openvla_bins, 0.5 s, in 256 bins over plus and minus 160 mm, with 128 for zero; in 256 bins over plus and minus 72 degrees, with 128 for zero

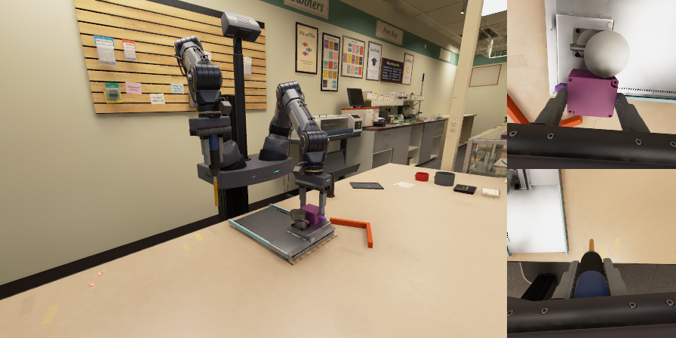R -117 -28 665, 4 97 24, -73 20 -66, 32. L 199 129 772, 4 97 24, -64 -16 75, 65. Base. Camera 1163, -4 -97 -24

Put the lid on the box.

128 128 128 128 128 128 51 128 129 129 128 128 128 127 128 128 128
